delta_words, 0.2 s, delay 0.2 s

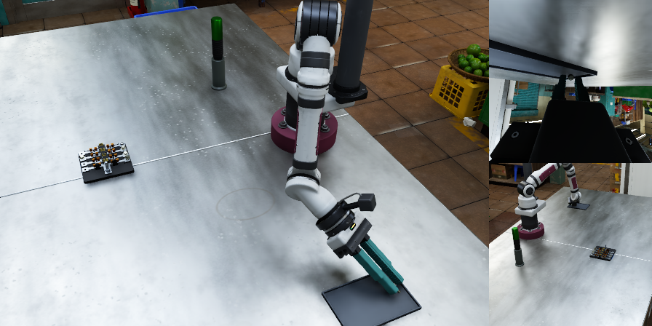R 271 710 527, 67 56 -49, 59 0 81, 15. Camera 728, 0 63 77, 100 0 0

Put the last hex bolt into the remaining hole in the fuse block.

R down 1 close 15
